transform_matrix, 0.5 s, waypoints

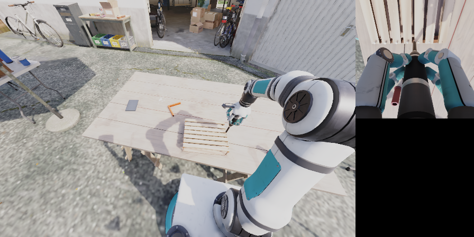R 548 -41 980, 0 3 -100, 68 -73 -2, 29, tips 0 -22 145, 22 -7 145, 13 19 145, -13 17 144, -21 -7 145. Base. Head 13 51. Camera 16 203 1577, 61 14 -78, 22 -97 0
matrix: 0.733 0.680 0.004 0.548 0.680 -0.733 0.026 -0.041 0.020 -0.016 -1.000 0.980; gripper: 0.029; thumb: 0.000 -0.022 0.145; index: 0.022 -0.007 0.145; middle: 0.013 0.019 0.145; ring: -0.013 0.017 0.144; little: -0.021 -0.007 0.145
base: 0.000 0.000 0.000
head: 0.224 0.893

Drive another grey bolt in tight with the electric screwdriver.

matrix: 0.733 0.680 0.000 0.531 0.680 -0.733 0.024 -0.044 0.017 -0.018 -1.000 0.989; gripper: 0.014; thumb: 0.002 0.004 0.129; index: -0.016 0.008 0.112; middle: -0.012 -0.015 0.109; ring: 0.011 -0.012 0.114; little: 0.013 0.005 0.119
